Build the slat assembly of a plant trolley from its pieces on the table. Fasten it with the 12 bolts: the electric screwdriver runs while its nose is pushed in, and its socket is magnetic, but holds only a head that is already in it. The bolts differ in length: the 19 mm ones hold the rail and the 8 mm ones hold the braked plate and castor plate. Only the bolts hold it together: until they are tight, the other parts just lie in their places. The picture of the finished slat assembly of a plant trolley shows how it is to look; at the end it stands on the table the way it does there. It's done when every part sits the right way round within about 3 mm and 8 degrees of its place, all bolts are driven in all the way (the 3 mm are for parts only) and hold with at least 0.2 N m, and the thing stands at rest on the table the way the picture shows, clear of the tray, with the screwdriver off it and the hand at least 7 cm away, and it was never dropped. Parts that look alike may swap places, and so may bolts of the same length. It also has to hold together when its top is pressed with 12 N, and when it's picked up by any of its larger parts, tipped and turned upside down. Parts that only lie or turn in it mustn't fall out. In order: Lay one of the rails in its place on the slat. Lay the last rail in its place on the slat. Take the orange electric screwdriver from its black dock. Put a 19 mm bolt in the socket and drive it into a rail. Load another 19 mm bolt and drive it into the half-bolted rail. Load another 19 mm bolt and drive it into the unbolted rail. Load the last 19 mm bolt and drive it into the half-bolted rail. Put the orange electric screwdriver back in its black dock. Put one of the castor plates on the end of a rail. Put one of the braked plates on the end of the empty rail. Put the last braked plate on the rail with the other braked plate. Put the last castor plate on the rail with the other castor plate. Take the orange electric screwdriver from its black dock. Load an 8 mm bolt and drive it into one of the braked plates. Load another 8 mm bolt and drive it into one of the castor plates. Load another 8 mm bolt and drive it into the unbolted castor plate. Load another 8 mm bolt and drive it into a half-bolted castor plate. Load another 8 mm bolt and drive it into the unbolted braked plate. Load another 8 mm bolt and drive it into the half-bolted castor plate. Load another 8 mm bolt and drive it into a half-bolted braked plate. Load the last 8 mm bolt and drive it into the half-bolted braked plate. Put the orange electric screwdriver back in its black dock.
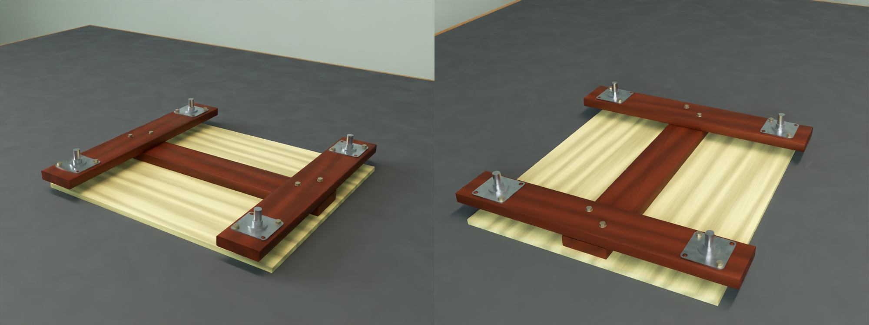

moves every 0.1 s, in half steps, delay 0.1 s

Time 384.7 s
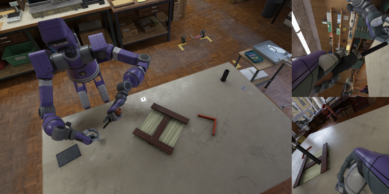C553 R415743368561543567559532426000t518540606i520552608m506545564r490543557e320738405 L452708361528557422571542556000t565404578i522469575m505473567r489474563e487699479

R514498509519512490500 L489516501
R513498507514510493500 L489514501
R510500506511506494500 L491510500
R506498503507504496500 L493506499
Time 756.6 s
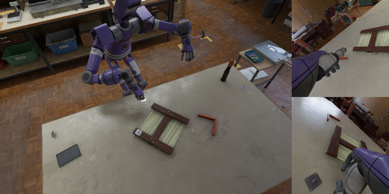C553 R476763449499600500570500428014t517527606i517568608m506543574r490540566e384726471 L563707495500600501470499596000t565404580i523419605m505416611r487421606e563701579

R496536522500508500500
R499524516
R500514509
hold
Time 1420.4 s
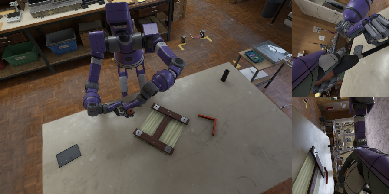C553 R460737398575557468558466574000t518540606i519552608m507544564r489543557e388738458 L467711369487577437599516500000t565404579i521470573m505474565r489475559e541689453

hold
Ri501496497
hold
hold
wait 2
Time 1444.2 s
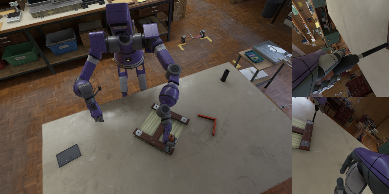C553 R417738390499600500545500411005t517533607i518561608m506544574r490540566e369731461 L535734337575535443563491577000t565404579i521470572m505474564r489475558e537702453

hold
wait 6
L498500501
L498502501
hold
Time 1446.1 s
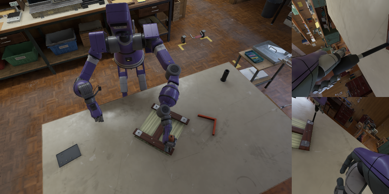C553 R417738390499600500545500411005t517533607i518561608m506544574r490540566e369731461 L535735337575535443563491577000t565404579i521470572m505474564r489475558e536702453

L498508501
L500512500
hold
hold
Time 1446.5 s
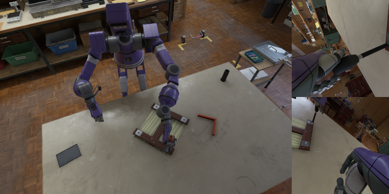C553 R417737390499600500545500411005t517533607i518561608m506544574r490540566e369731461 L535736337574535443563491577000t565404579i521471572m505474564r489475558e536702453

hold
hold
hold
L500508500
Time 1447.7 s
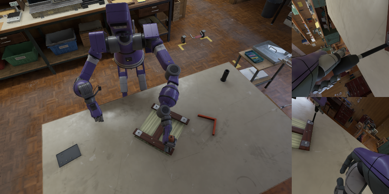C553 R416737390499600500545500411005t517533607i518561608m506544574r490540566e369731461 L535736337574535443563491577000t565404579i521471572m505475564r489475558e536703453

hold
hold
L499510503
hold
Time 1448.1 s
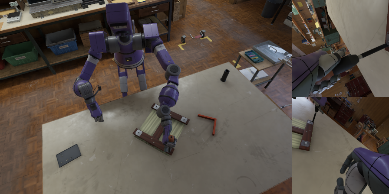C553 R416737390499600500545500411005t517533607i518561608m506544574r490540566e369731461 L535736337574535443563491577000t565404579i521471572m505475564r489475558e536703453

hold
hold
hold
hold
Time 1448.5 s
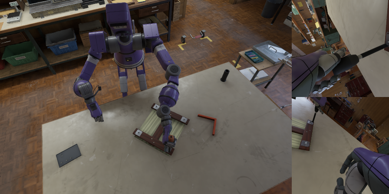C553 R416738390499600500545500411005t517533607i518561608m506544574r490540566e369731461 L535736337574535443563492577000t565404579i521471572m505474564r489475558e536703453

L500510500
hold
hold
hold
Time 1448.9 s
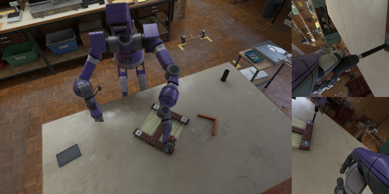C553 R416737390499600500545500411005t517533607i518561608m506544574r490540566e369731461 L535737337574535443563492577000t565404579i521471572m505474564r489475558e536703453

L500510500
hold
hold
hold
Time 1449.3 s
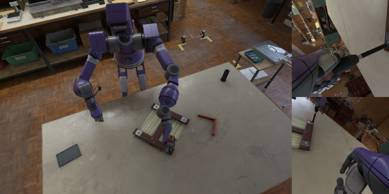C553 R416737390499600500545500411005t517533607i518561608m506544574r490540566e369731461 L535737337574535443563492577000t565404579i521471572m505475564r489475558e536703453

hold
hold
hold
hold
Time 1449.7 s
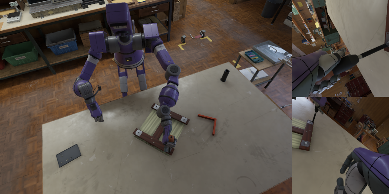C553 R416737390499600500545500411005t517533607i518561608m506544574r490540566e369731461 L535737337574536443563492577000t565404579i521471572m505475563r489476557e536703453

Lr499497496
Li500500496
hold
Lr500497495
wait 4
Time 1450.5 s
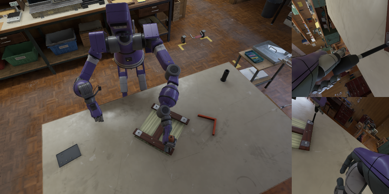C553 R416737390499600500545500411005t517533607i518561608m506544574r490540566e369731461 L535737337574535443563492577000t565404579i521471572m505475564r489475558e536703453

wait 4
L500504500
L500502500
L500502500
L500502500
hold
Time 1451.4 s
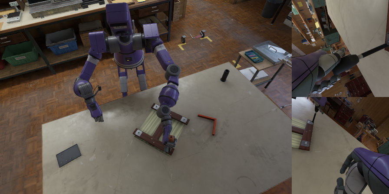C553 R417737390499600500545500411005t517533607i518561608m506544574r490540566e369731461 L535736337574535443563491577000t565404579i521471572m505475564r489475558e536703453

hold
hold
hold
hold
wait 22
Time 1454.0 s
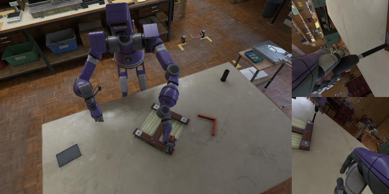C553 R417738390499600500545500411005t517533607i518561608m506544574r490540566e369731461 L535736337574535443563491577000t565404579i521471572m505475564r489475558e536703453

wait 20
L500502500
L500500500
hold
L500498500
hold
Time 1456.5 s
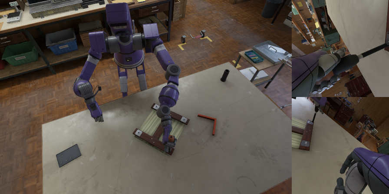C553 R417738390499600500545500411005t517533607i518561608m506544574r490540566e369731461 L535736337574535443563491577000t565404579i521471572m505475564r489475558e536703453

L500496500
hold
hold
hold
hold
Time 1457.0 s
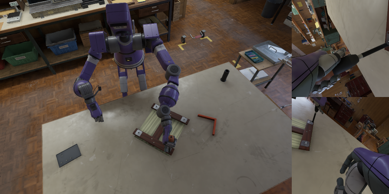C553 R417738390499600500545500411005t517533607i518561608m506544574r490540566e369731461 L535736337575535443563491577000t565404579i521471572m505475564r489475558e536703453

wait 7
L498498501
hold
L496498502
hold
hold
hold
hold
L498496501
hold
hold
hold
hold
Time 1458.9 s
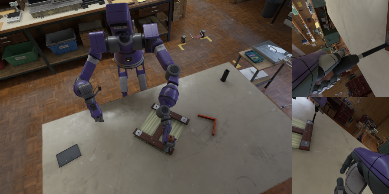C553 R417738390499600500545500411005t517533607i518561608m506544574r490540566e369731461 L535736337575534443563491577000t565404579i521471572m505475564r489475558e536703453

L501496502
L501496502
hold
L498498501
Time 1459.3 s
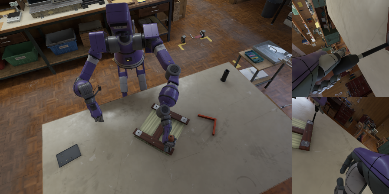C553 R417738390499600500545500411005t517533607i518561608m506544574r490540566e369731461 L535735337575535443563491577000t565404579i521471572m505475564r489475558e536702453

L498498501
hold
hold
L500496500
L501496502
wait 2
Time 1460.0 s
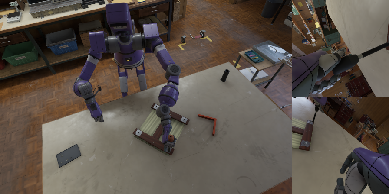C553 R417738390499600500545500411005t517533607i518561608m506544574r490540566e369731461 L535735337574535443563491577000t565404579i521471572m505475564r489475558e537702453

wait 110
L498498501
L498490501
L500478500
L500458500e511470499
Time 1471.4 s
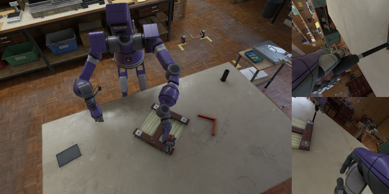C553 R417738390499600500545500411005t517533607i518561608m506544574r490540566e369731461 L535734337575535443563491577000t565404579i521471572m505475564r489475558e537702453

L499438503
L491422521503504501500
L480416540503510501500
L469430561500514500500
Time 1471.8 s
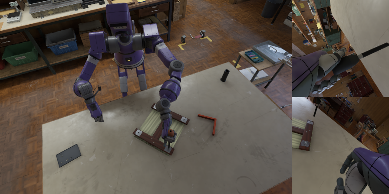C553 R416738390499600500545500411005t517533607i518561608m506544574r490540566e369731461 L534720340573535442565491576000t565404579i521471572m505475564r489475558e541695454

L458448579500518500500
L450464590501520502500e562482549
Re507502501 L447470593501522502500
L447476593503522501500
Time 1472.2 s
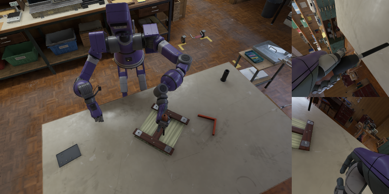C553 R416737390499600500545500411005t517533607i518561608m506544574r490540566e369731461 L524709356565534432574491566000t565404579i521471572m505475564r489475558e554690462

L449480592503520501500
L457478581501518502500
L465480571503516501500e527486531
L471482556503512501500
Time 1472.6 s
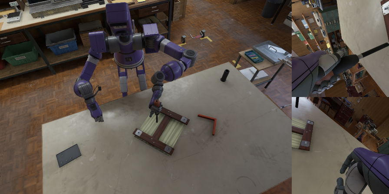C553 R417738390499600500545500411005t517533607i518561608m506544574r490540566e370732461 L514705375554535423584491554000t565404579i521471572m505475564r489475558e563689471

L476486544501510502500
L484490529501506502500
L491494518502504499500
L496496509
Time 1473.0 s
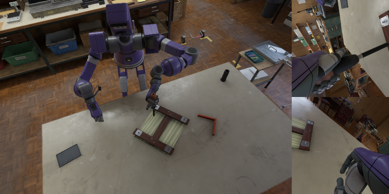C553 R417737390499600500545500411005t517533607i518561608m506544574r490540566e370732460 L509703383549535420587491549000t565404579i521471572m505475564r489475558e567687475

L497498504
L498500501501500502500
hold
hold
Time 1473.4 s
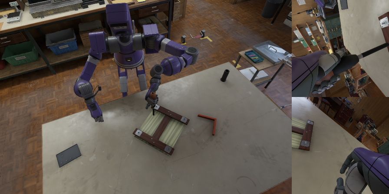C553 R417738390499600500545500411005t517533607i518561608m506544574r490540566e370732460 L509702384548535420587490548000t565404579i521471572m505475564r489475558e567687476

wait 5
Re489488501
Re467466502
Re451450501
Re448444500
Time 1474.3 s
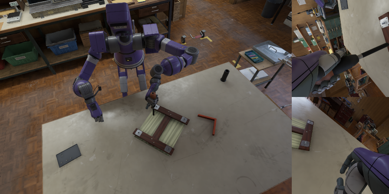C553 R417737390499600500545500411005t517533607i518561608m506544574r490540566e367729461 L509702383548535420587491548000t565404579i521471572m505475564r489475558e567686476

Re453442500
Re459442499
Re465442498
Re470444500
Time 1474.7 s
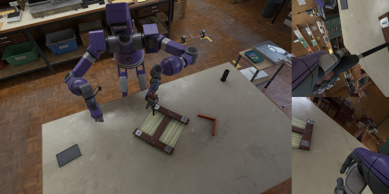C553 R417738390499600500545501411005t517533607i518561608m506544574r490540566e357717461 L509703384548535420587491548000t565404579i521471572m505475564r489475558e567687476

Re468430499
hold
hold
hold
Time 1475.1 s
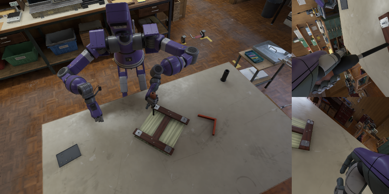C553 R416738390499600500545501411005t517533607i518561608m506544574r490540566e352707461 L509702384548535420587491548000t565404579i521471572m505475564r489475558e567686476

hold
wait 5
B500499500
B500496501
B501493503
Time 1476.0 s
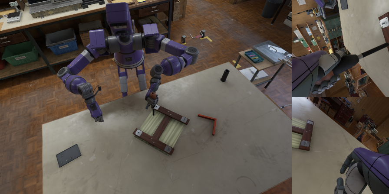C553 R416738390499600500545500411005t517533607i518561608m506544574r490540566e352707461 L509702384548535420587491548000t565404579i521471572m505475564r489475558e567687476

B502490504
B502487504
B502484505
B503481506
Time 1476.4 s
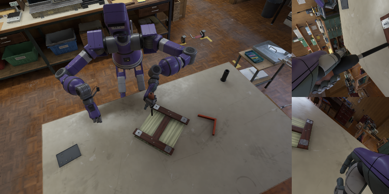C553 R413738388499600500546500411005t517533607i518561608m506544574r490540566e348707459 L506703383549535420587491549000t565404579i521471572m505475564r489475558e564687476

B503479508
B503477509
L500498500 B504474509
B504472509
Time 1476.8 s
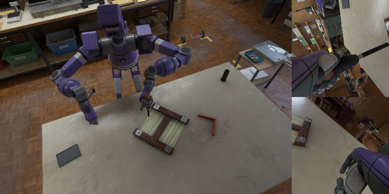C553 R408738385499600500548500412005t517533607i518561608m506544574r490540566e342707454 L500703382551535421585491551000t565404579i521471572m505475564r489475558e556687476

B504469510
B505467512
B505465512
B505465512
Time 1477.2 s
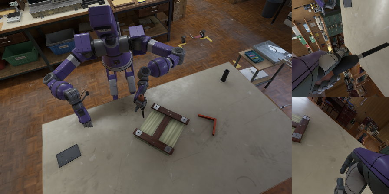C553 R399738380499600500551500414005t517533607i518561608m506544574r490540566e331707447 L492702380553535423584491554000t565404579i521471572m505475564r489475558e545686476

B506463513
B506461514
B506461513
B506461513
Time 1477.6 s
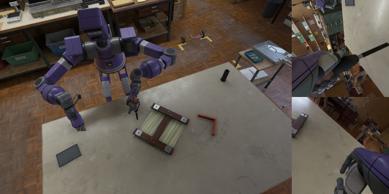C553 R390738374499600500554500416005t517533607i518561608m506544574r490540566e319707438 L482702377556535425582491557000t565404579i521471572m505475564r489475558e532686475

B506461514
B506460514
B506460514
B505461514
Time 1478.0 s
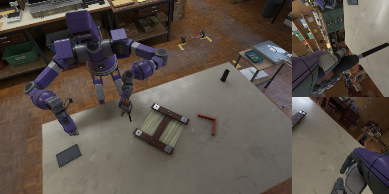C553 R380738367499600500558500418005t517533607i518561608m506544574r490540566e307707428 L472702374559535428579491560000t565404579i521471572m505475564r489475558e518686474

B506460514
B506461513
B506462513
B505464512
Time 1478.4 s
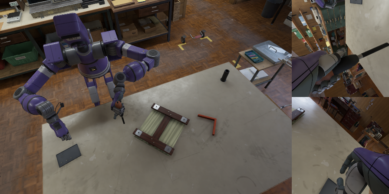C553 R370738359499600500561500421005t517533607i518561608m506544574r490540566e295707418 L462702370562535430577491563000t565404579i521471572m505475564r489475558e504686472

B505465512
B505467511
B504470511
B504472510
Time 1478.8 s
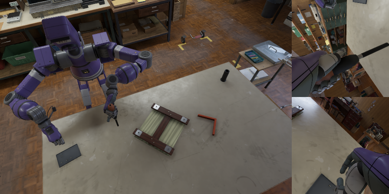C553 R362738352499600500564500423005t517533607i518561608m506544574r490540566e284707408 L453702367565535432574491566000t565404579i521471572m505475564r489475558e491686470

B504473509
B504475508
B503478508
B502481507
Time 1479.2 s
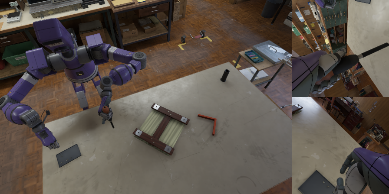C553 R356738347499600500566500425005t517533607i518561608m506544574r490540566e277707401 L447702364566535434573491568000t565404579i521471572m505475564r489475558e482686468

B502485506
B502487504
B502490503
B501493502
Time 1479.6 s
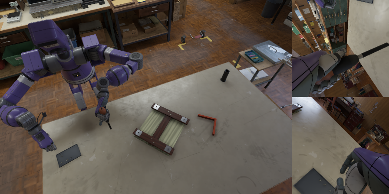C553 R353738344499600500567500426005t517533607i518561608m506544574r490540566e272707396 L444702362567535435572491569000t565404579i521471572m505475564r489475558e476686467

B500496502
hold
hold
hold
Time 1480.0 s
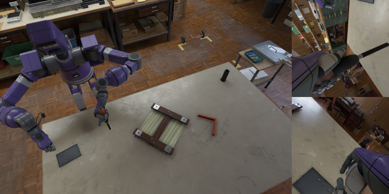C553 R352738344499600500567500426005t517533607i518561608m506544574r490540566e271707395 L443702362568535435571491570000t565404579i521471572m505475564r489475558e474686466

hold
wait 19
R500502500
R499508498500496500500
R496518497502492499500
